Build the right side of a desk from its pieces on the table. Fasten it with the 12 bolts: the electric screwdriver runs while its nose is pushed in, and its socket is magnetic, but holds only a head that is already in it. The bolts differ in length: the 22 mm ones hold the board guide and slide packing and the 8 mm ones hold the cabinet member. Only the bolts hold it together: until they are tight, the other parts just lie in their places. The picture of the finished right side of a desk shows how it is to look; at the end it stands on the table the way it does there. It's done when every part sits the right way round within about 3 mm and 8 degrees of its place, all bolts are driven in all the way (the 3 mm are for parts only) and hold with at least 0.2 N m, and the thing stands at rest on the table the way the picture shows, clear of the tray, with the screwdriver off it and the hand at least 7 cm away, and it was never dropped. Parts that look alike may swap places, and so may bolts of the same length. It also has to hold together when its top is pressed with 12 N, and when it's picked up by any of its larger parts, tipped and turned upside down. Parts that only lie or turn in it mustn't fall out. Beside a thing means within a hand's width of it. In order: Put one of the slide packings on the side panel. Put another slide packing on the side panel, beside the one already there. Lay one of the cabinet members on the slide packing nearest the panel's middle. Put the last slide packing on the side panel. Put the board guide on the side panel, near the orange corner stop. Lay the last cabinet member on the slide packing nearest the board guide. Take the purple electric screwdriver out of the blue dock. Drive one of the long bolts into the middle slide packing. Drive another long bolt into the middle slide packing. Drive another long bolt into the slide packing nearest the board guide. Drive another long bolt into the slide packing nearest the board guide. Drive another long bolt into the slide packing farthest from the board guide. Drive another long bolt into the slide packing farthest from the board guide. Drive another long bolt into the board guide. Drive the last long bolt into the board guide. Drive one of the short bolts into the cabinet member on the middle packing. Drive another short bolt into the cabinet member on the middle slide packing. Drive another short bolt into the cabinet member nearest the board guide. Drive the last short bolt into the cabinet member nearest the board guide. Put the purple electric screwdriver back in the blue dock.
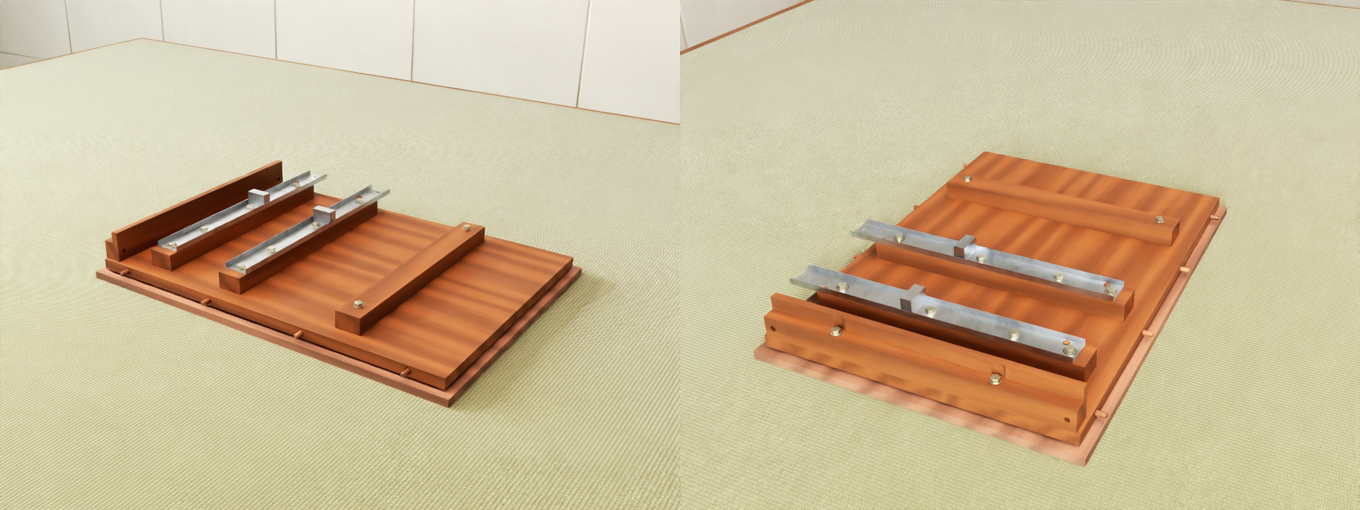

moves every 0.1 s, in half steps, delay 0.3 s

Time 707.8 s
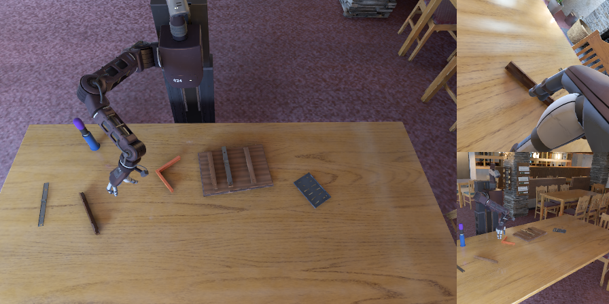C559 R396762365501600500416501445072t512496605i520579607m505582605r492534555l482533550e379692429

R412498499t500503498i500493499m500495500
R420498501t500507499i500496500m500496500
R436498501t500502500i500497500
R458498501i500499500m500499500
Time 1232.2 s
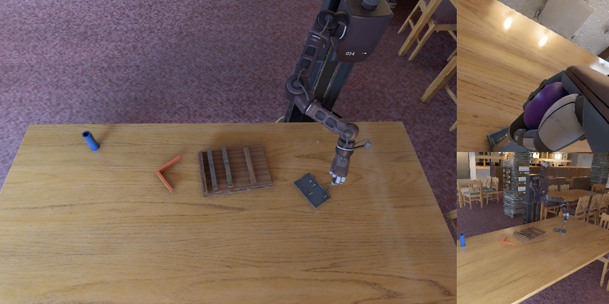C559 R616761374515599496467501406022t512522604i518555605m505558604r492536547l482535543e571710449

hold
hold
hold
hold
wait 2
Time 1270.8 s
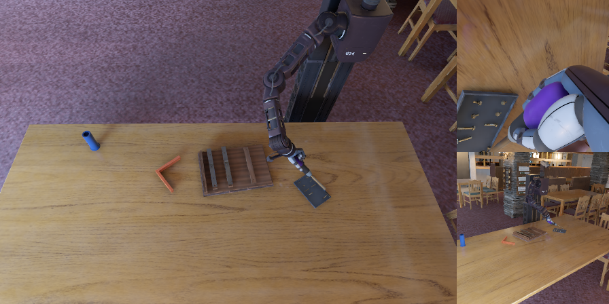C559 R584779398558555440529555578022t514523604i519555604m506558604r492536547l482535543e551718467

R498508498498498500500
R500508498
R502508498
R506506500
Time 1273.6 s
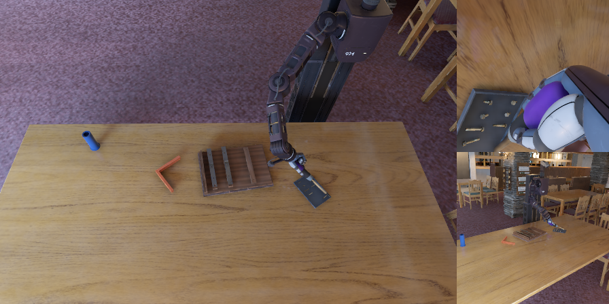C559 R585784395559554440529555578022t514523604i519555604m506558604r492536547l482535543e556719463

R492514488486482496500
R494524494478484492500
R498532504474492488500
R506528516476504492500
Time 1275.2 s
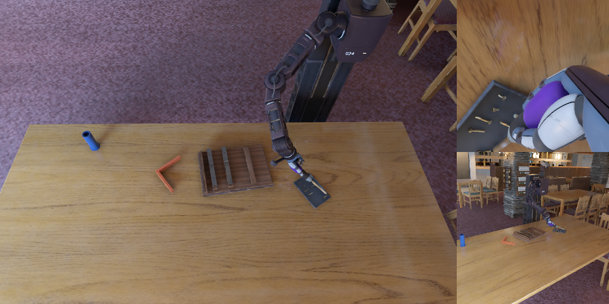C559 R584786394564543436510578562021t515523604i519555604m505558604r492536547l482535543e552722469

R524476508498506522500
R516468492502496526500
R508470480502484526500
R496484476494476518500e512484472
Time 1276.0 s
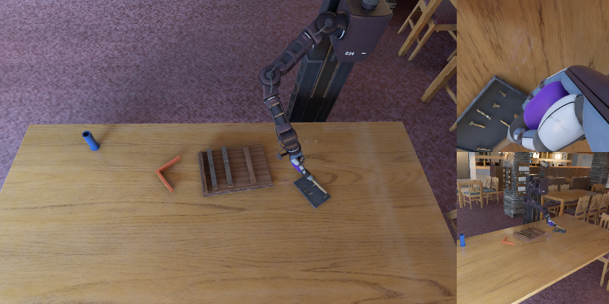C559 R585784394561544434492586550022t513522604i519555604m506558604r492536547l482535543e548718471

R514512520482512502500
R524492518490512514500t498515496i500497499m499492497
R526476510498508522500
R518468494502496526500
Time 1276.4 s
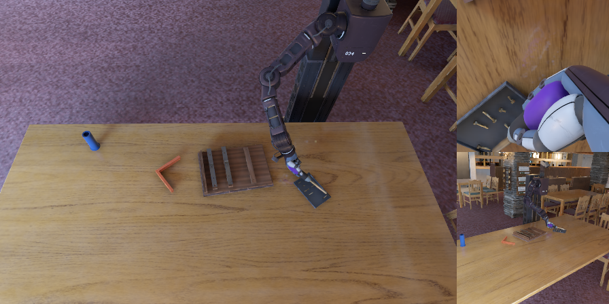C559 R584788395564531430496593538022t513522604i519555604m506558604r492536547l482535543e546721476

R508470480502484526500
R498484476494476518500i499496499
R492504478486474506500t499514496m500491497
R490522490478480494500
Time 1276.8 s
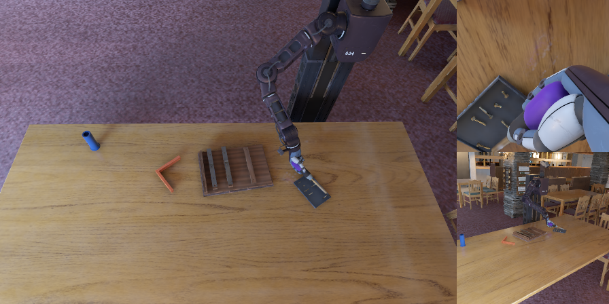C559 R586785396557538428484592536022t513522604i520555604m505558604r492536547l482535543e544716474

R494532502474490488500
R504528514476504492500
R516512520482512502500
R524492520490512512500
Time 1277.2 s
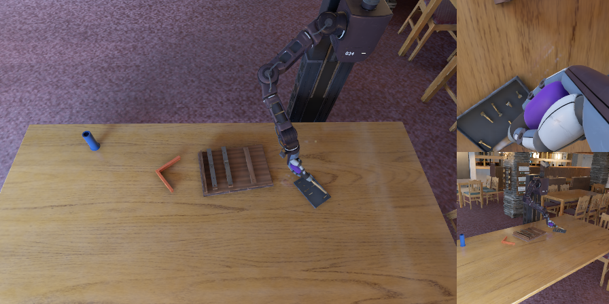C559 R584786393566533432477594524022t513523604i519555604m506558604r492536547l482535543e545719476

R530476510498506520500e498508512
R520470496502498524500e508526514
R508470484502488526500
R500482480496480520500
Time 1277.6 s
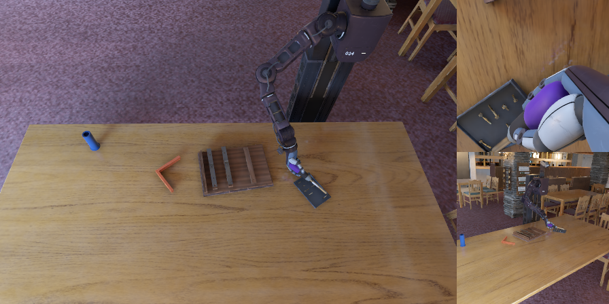C559 R585787397561527425476596515022t513522604i519555604m506558604r492536547l482535543e543720480

R492500476488474508500
R490518486480478498500
R494530498474488490500
R504528512476500492500
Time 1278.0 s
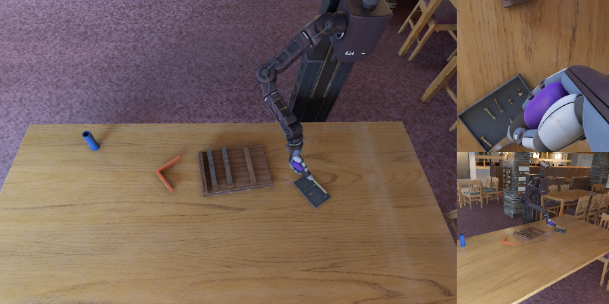C559 R586783394562535430462592512022t513522604i520555604m506558604r492536547l482535543e544722479

R514518518480508498500e505536538
R524498520488512508500
R526480510496508520500e512536530
R520468496500500526500t499514496
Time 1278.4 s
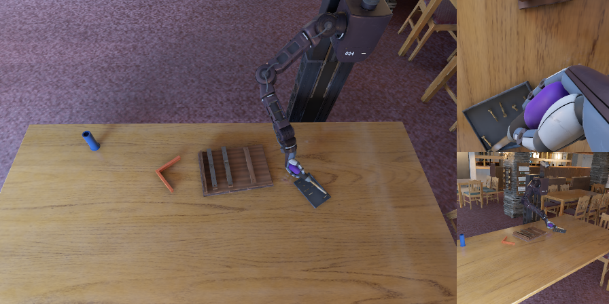C559 R584788394567522429465594496022t513522604i519555604m506558604r492536547l482535543e545726484

R510468484500488528500e512508492
R506476480500484522500
R504488486500488512500
hold
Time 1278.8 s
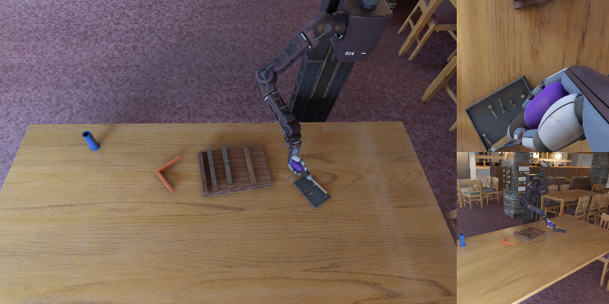C559 R586784396562528426454588495022t513522604i519555604m506558604r492536547l482535543e546730487

hold
hold
Rt500514496
hold
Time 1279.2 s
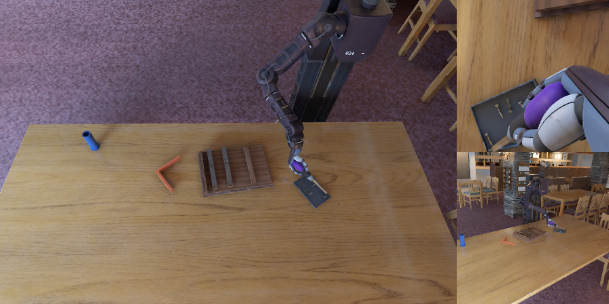C559 R586782394564532430448585491022t513522604i519555604m506558604r492536547l482535543e547730486

hold
R504498498
R500496500
R496494502
R494490504
R490486506500498500500
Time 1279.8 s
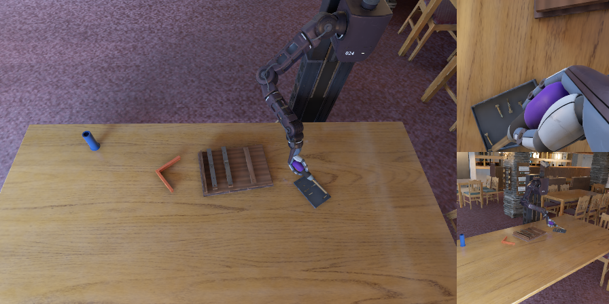C559 R586782394564532430448585491022t513522604i519555604m506558604r492536547l482535543e546730486

R492482510
R498482512500498500500m499490496
R506484514t501514496
R510488514
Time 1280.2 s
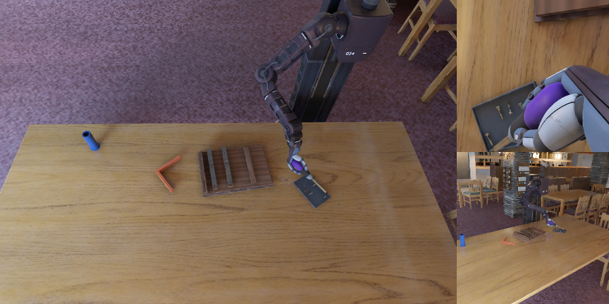C559 R584780395564532431448585491022t513523604i519555604m506559604r492536547l482535543e544728487

R508490510500498500500
R508494508e502508508
Rt502514496
hold
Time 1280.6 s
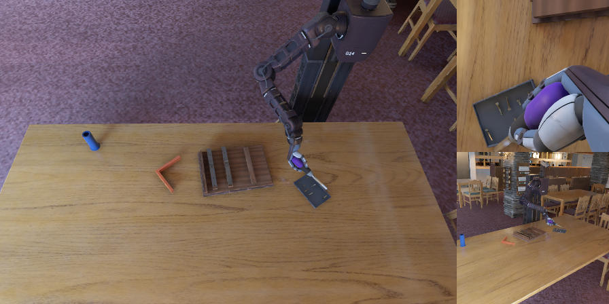C559 R585778397565533431448585491022t513523604i519555604m505558604r492536547l482535543e543727489

hold
hold
hold
hold
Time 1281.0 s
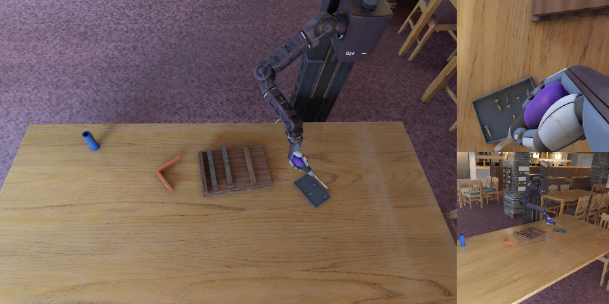C559 R586778398565533432448585490022t513523604i519555604m505558604r492536547l482535543e544728489

hold
hold
hold
hold
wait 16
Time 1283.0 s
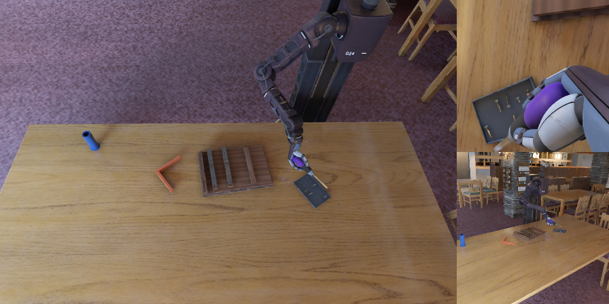C559 R586778398565532432448585491022t513523604i519555604m505558604r492536547l482535543e544728489

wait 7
Ri499496499
hold
hold
hold
hold
hold
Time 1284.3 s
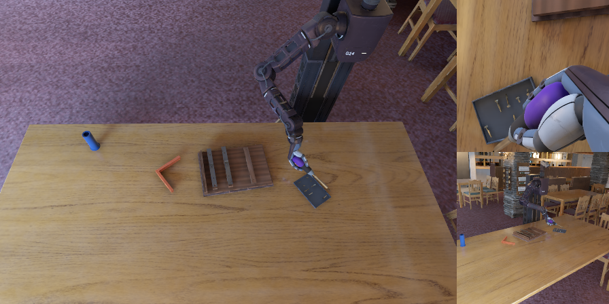C559 R586778398565532432448585491022t513523604i519555604m505558604r492536547l482535543e544728489

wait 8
Rt501513497
hold
hold
hold
hold
hold
hold
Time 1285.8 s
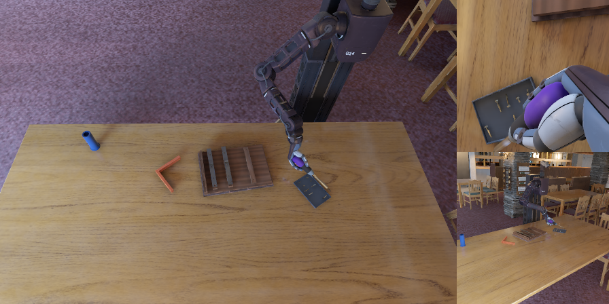C559 R586778398565532432448585491022t513523604i519555604m505558604r492536547l482535543e544728489

hold
hold
hold
hold
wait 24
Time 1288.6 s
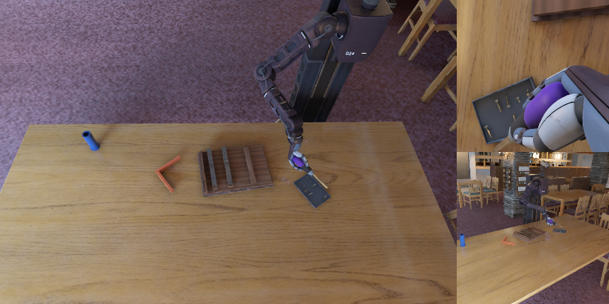C559 R586778398565532432448585491022t513523604i519555604m505558604r492536547l482535543e544728489

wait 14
Rt500513496
hold
hold
Rt501513496
hold
hold
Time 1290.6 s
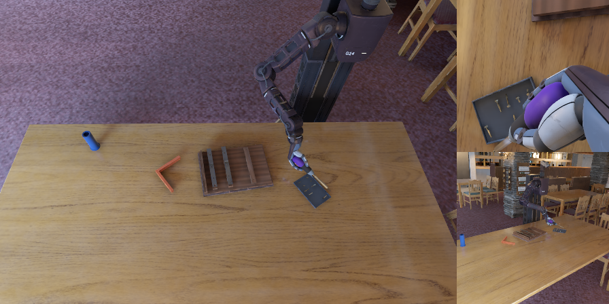C559 R586778398565532432448585491022t513523604i519555604m505559604r492536547l482535543e544728489

hold
hold
hold
hold
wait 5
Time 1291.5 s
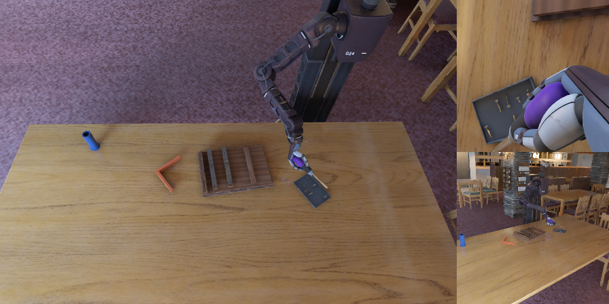C559 R586778398565532432448585491022t513523604i519555604m505559604r492536547l482535543e544728489

hold
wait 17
Rt502513496
R504494502498500504500
R504492502496498506500
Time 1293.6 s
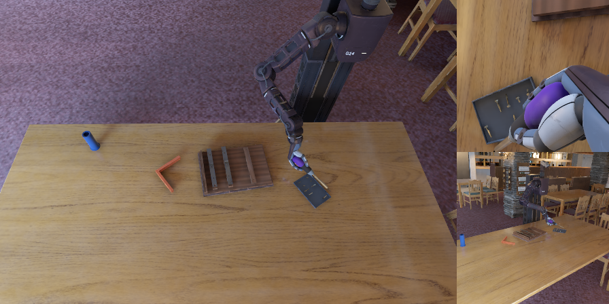C559 R586778398565532432448585491022t513523604i519555604m505559604r492536547l482535543e544728489

R504488500492494510500
R506484500488490516500
R506480498484486522500t501513497e502510510
R506476498482484526500
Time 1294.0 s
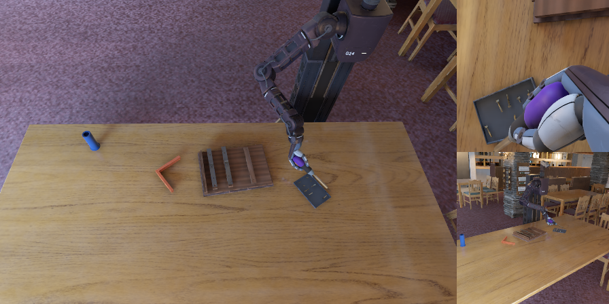C559 R586777398565533432445583488021t513523604i519555604m505559604r492536547l482535543e544728490

R506474498480482528500
R506476498480482526500
R508478500480482526500
R510476500480480528500t500513496
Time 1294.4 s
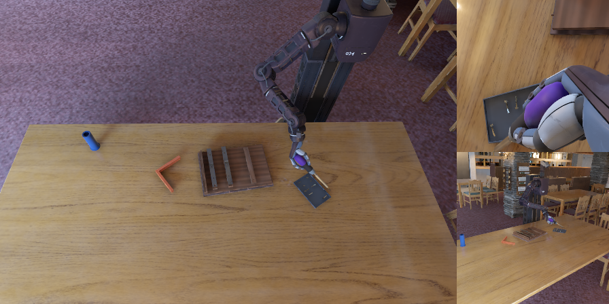C559 R587773397566537435434570473022t513523604i519555604m505559604r492536547l482535543e544729491

R510474498480478530500
R508474498480478528500
R506476498480478526500t501513496
R508478498482478526500
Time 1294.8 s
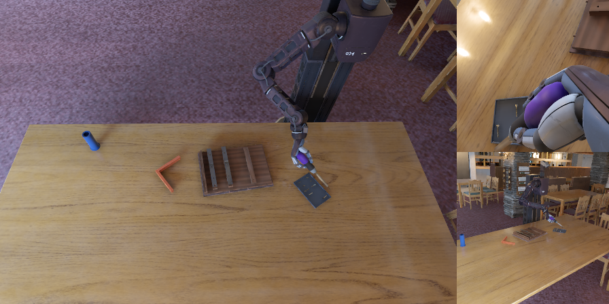C559 R588769397567541439427552455022t513523604i519555604m505559604r492536547l482535543e543729491

R510478498482478526500
R510476496482476526500
R508478496482474526500
R506478498482474526500
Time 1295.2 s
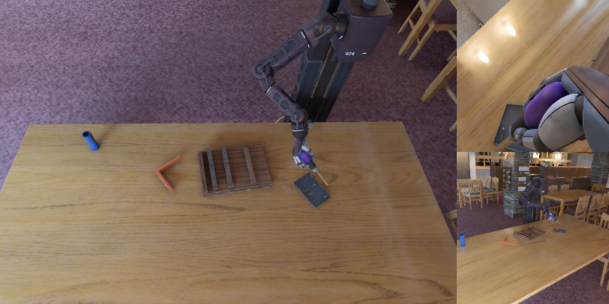C559 R589765396568547444428532439022t513523604i519555604m505558604r492536547l482535543e542727491

R508480498484476524500
R510478496486476524500
R508476494486474524500
R508478498484472524500
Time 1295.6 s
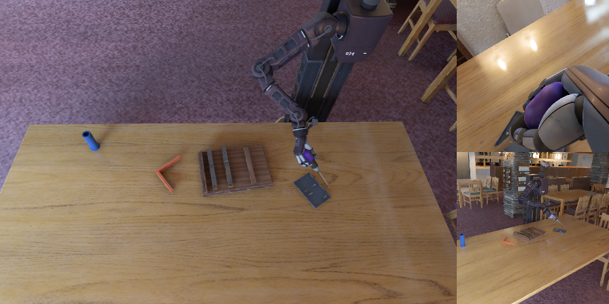C559 R591761395569552450435512425022t513523604i519555604m505558604r492536547l482535543e540724491

R508480498484472524500
R510480498486472524500
R510478496488472522500
R510478496488472522500
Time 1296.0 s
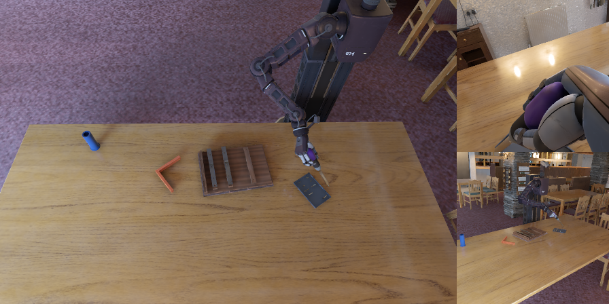C559 R592757395568559456450494414022t513522604i519555604m505558604r492536547l482535543e539720489

R510478496488470524500
R514474494490470526500
R516472494494474526500
R520468490500478526500
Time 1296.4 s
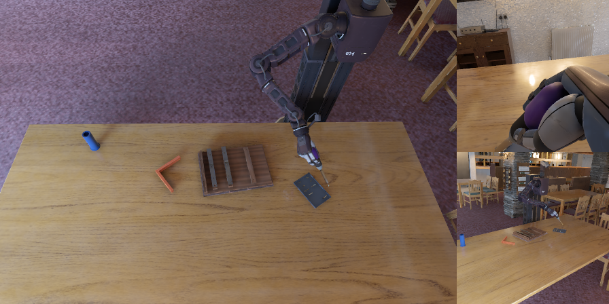C559 R594754394565567464469480407022t513522604i519555604m505558604r492536547l482535543e537715486

R522466486504478526500e503434454
R526460482508478530500
R528460482510480532500
R532460484510480532500
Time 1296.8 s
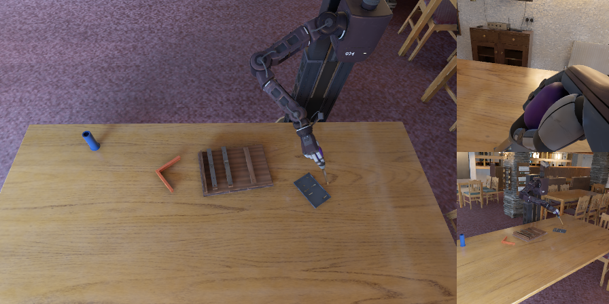C559 R597749392558577474489476404022t513522604i519555604m505558604r492536547l482535543e537705479

R530462482512480530500
R530464484512480528500t501514496
R532468482514480528500
R534470481514480528500
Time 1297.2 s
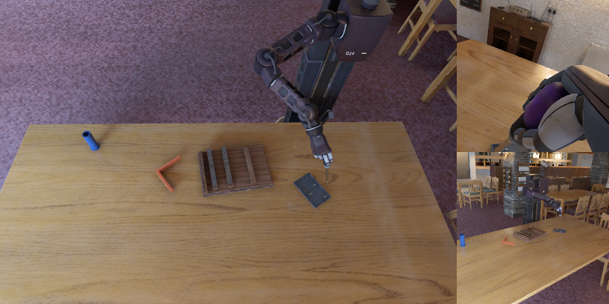C559 R602742388543589487507482402022t513522604i519555604m505558604r492536547l482535543e541693469

R532474482514480526500
R524478486512482520500
R518482492508488514500t501516496i499495499m500489496
R512486496506492510500
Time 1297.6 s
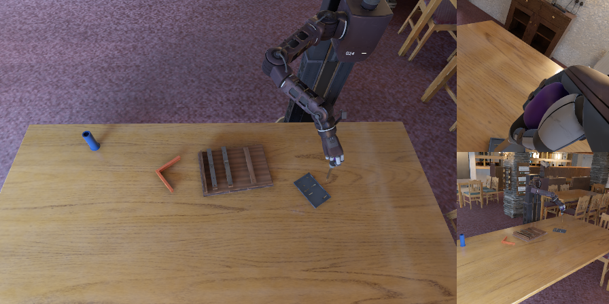C559 R608737384525597502524496403022t513522604i519555604m505558604r492536547l482535543e548686459

R508490500502496506500
R506496502500498504500
Rt500516495
hold
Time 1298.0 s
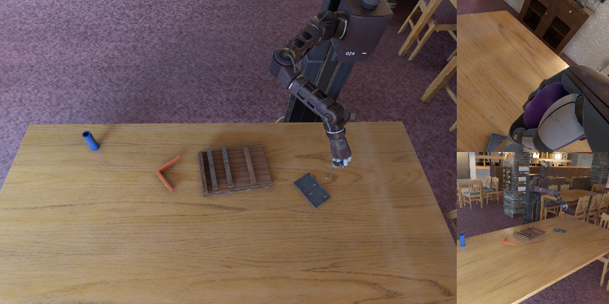C559 R610735383519598507529501404021t514522605i518555604m505558604r492536547l482535543e553684455

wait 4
Rt499516495
hold
hold
hold
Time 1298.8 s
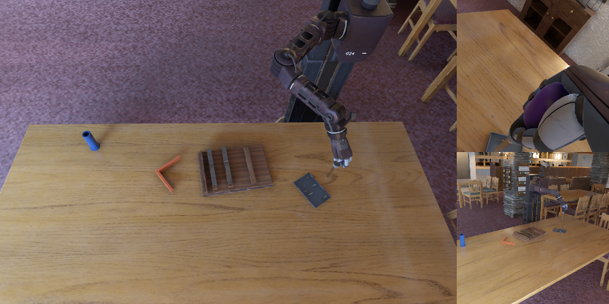C559 R610736383519598507529501404021t514523605i518555604m505558604r492536547l482535543e553684455

hold
hold
hold
B501499500
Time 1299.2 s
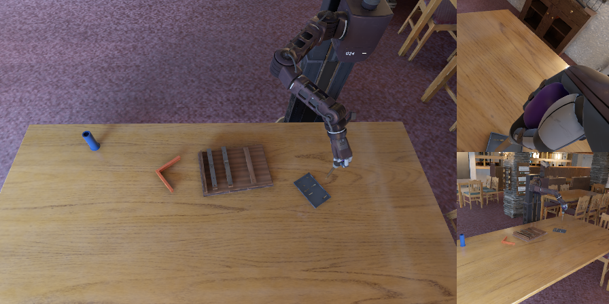C559 R610736383519598507529501404021t513523605i518555604m505558604r492536547l482535543e553684455

B507493500
B517482500
B527471500
B533465500
B532466500
B525473500
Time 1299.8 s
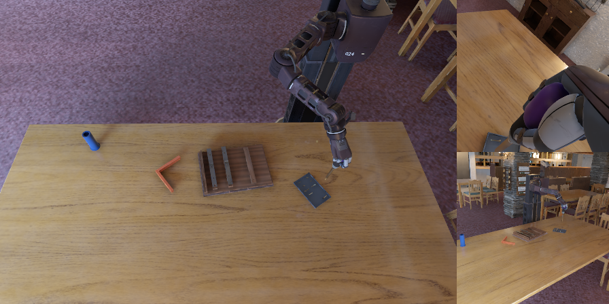C559 R606735380518598506529501404021t513523605i518555604m505558604r492536547l482535543e546684449

B514485500
hold
hold
hold
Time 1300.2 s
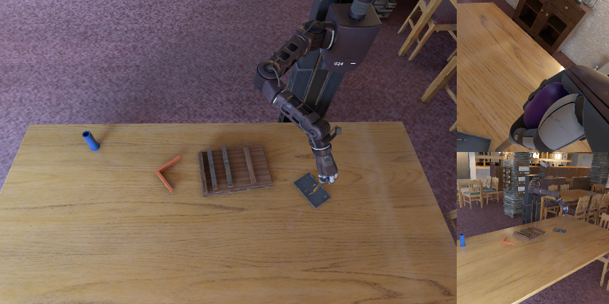C559 R592737365519598507529502404021t513523605i518555604m505558604r492536547l482535543e535684438

hold
hold
hold
hold
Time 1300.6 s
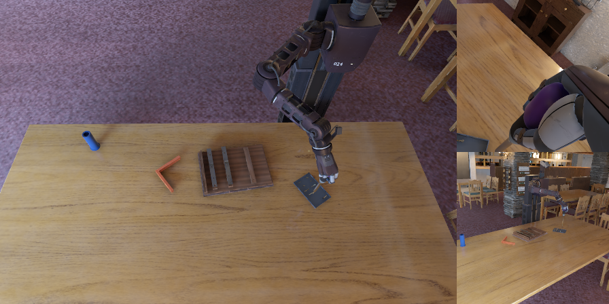C559 R593735366518598507529501404021t513523605i518555604m505558604r492536547l482535543e536684438

hold
hold
R500496502
hold
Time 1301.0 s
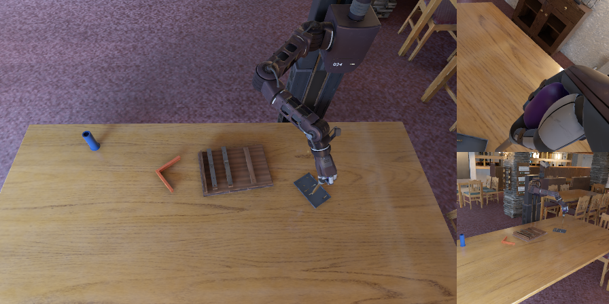C559 R593736366519598507529501404021t513523605i518555604m505558604r492536547l482535543e536684438

R502496502
hold
R498498502500502500500
R488498504500504500500
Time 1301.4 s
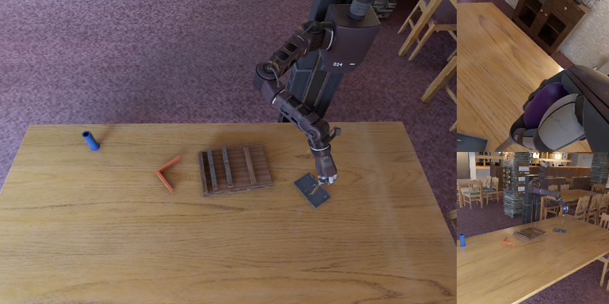C559 R593736366519598507529501404021t513523605i518555604m505558604r492536547l482535543e535684438

R468498506500510500500
R446498511500516500500
R426498515500524500500
R410498515500528500500
R400498517500532500500
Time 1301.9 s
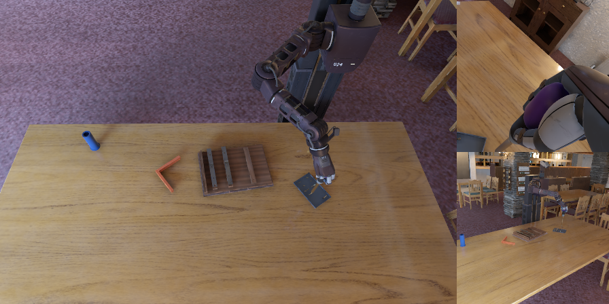C559 R588736366519598506525501403021t513523605i518555604m505558604r492536547l482535543e532684441

R398498518500532500500
R398498520500534502500e461496551
R400498517500534502500
R400498519498534502500
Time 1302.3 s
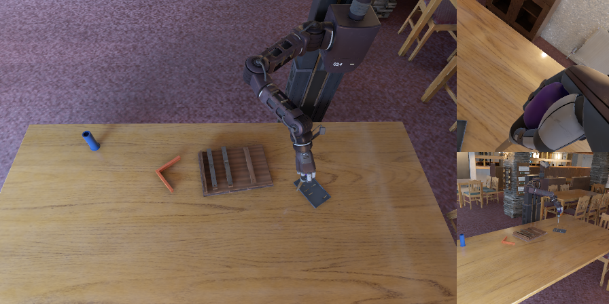C559 R568736369521598502503501400021t513523605i518555604m505558604r492536547l482535543e524685450

R398500518500532500500
R398498516500532500500
R396498516500532500500
R398496520498534500500
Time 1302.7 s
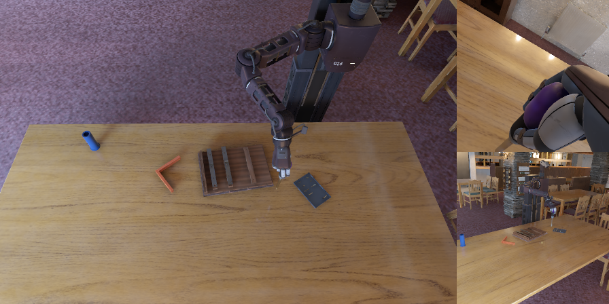C559 R550736372520598497483501401021t513523605i518555604m505558604r492536547l482535543e518685459

R396496518500534500500
R400496517500534502500
R398496516500532502500
R400498515500532502500
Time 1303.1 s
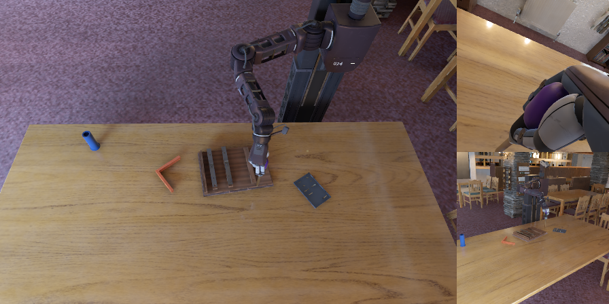C559 R529737374520598493462501408021t513523605i518555604m505558604r492536547l482535543e514685466

R396498518500532500500
R400502517500532500500e498496506
R404508517498532500500
R424518515498526502500
